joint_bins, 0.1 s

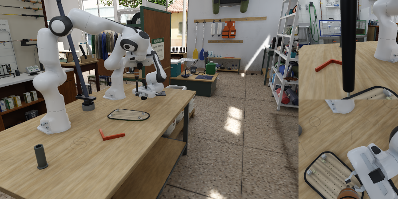R joints 18 5 19 111 34 74 67, 442 49 357, -43 39 -82, 68 74 -1, 33. L joints 7 27 6 134 87 88 19, 443 59 157, -26 -97 -1, -97 26 0, 18. Camera 1134 -1221 605, -40 86 -32, 91 42 -2

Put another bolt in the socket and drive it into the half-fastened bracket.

128 128 128 128 128 128 128 73 128 128 128 128 128 128 128 56
